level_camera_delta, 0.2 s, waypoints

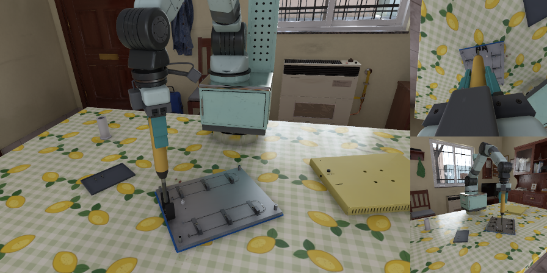R -112 273 521, 1 100 0, -37 0 93, 32. Camera 1282, -2 46 89, 100 4 0

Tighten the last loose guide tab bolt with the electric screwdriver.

R500500500500500500468
